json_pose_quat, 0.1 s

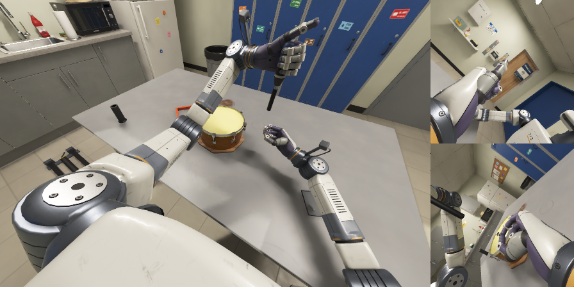R 578 111 167, -33 93 15, 94 33 1, 0, tips 18 41 105, 19 54 107, 7 45 63, -10 43 56, -22 42 51. L 524 84 455, -83 -54 11, -55 82 -16, 0, tips 66 -95 80, 22 -40 73, 5 -39 71, -11 -36 69, -28 -40 71. Base. Head 32 48. Camera 117 43 564, 57 36 -74, 54 -84 0
{"right": {"position": [0.578, 0.111, 0.167], "rotation": [0.618, -0.372, -0.534, -0.441], "gripper": 0.000, "thumb": [0.018, 0.041, 0.105], "index": [0.019, 0.054, 0.107], "middle": [0.007, 0.045, 0.063], "ring": [-0.010, 0.043, 0.056], "little": [-0.022, 0.042, 0.051]}, "left": {"position": [0.524, 0.084, 0.455], "rotation": [0.695, 0.136, -0.652, 0.270], "gripper": 0.000, "thumb": [0.066, -0.095, 0.080], "index": [0.022, -0.040, 0.073], "middle": [0.005, -0.039, 0.071], "ring": [-0.011, -0.036, 0.069], "little": [-0.028, -0.040, 0.071]}, "base": [0.000, 0.000, 0.000], "head": [0.566, 0.831]}

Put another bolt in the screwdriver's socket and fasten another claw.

{"right": {"position": [0.576, 0.116, 0.167], "rotation": [0.617, -0.374, -0.534, -0.441], "thumb": [0.020, 0.052, 0.100], "index": [0.022, 0.039, 0.094], "middle": [0.007, 0.044, 0.063], "ring": [-0.010, 0.044, 0.056], "little": [-0.021, 0.041, 0.052]}, "left": {"position": [0.524, 0.084, 0.456], "rotation": [0.694, 0.137, -0.654, 0.270], "thumb": [0.064, -0.096, 0.080], "index": [0.022, -0.040, 0.070], "middle": [0.005, -0.040, 0.067], "ring": [-0.011, -0.038, 0.065], "little": [-0.028, -0.040, 0.069]}}
